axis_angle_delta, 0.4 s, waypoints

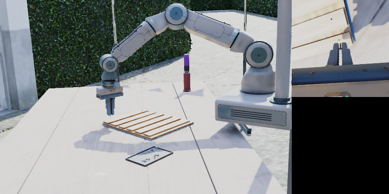R 626 310 57, 6 -2 -100, 45 90 0, 6. Base. Camera -453 1706 574, 52 -82 -25, -85 -53 -4

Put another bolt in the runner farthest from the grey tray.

position: -0.6 0.2 -1.5; rotation: 0.13 0.99 -0.01 0.6; gripper: 0.0
base: 0.0 0.0 0.0
